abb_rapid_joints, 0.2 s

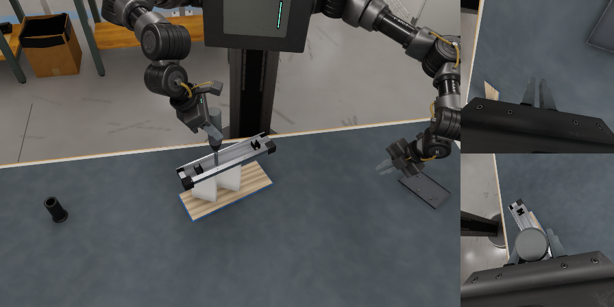R joints 114 14 -106 63 -69 50 45, 613 -70 365, -13 50 -86, 97 26 0, 37. L joints 78 59 -88 71 -82 25 59, 486 452 90, -13 -45 -88, 64 64 -42, 10. Torso joints 716. Base. Camera 1267 30 1099, -62 -6 -78, -10 99 1
T_ROB_R: MoveAbsJ [113.9,13.9,-105.9,62.9,-69.0,49.7,44.8], vmax, fine, tool0;
T_ROB_R: g_MoveTo 37.3;
T_ROB_L: MoveAbsJ [77.8,58.7,-88.4,70.8,-82.0,24.7,59.3], vmax, fine, tool0;
T_ROB_L: g_MoveTo 9.7;
Set_torso [716.1];
Set_base [0.0,0.0,0.0];

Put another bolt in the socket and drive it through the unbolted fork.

T_ROB_R: MoveAbsJ [113.8,14.0,-105.8,63.0,-69.0,49.5,44.9], vmax, fine, tool0;
T_ROB_R: g_MoveTo 27.2;
T_ROB_L: MoveAbsJ [82.0,56.9,-97.3,65.2,-80.6,26.8,73.0], vmax, fine, tool0;
T_ROB_L: g_MoveTo 9.9;
Set_torso [717.9];
